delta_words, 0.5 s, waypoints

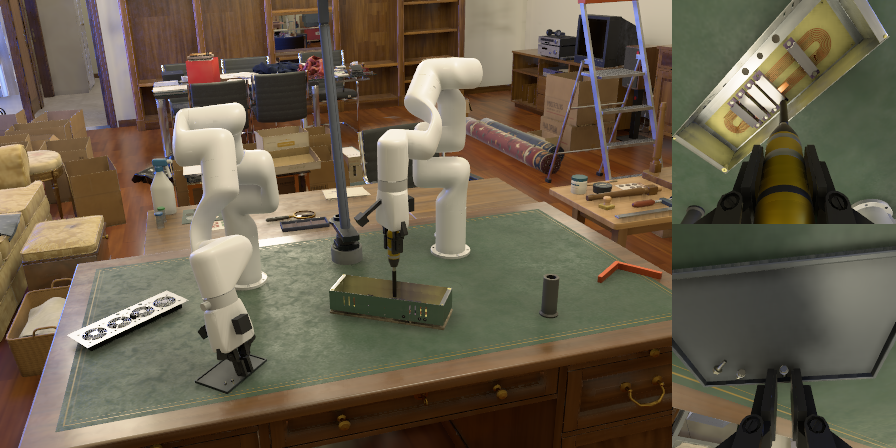R -255 823 1281, 23 96 -17, 59 0 81, 11. L 119 667 1589, -1 100 0, -42 0 91, 32. Camera 856, -2 36 93, 100 5 0

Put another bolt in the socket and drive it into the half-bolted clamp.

R left 1 down 3 away 1 tipaway 0 close 5 L right 1 away 1 close 32
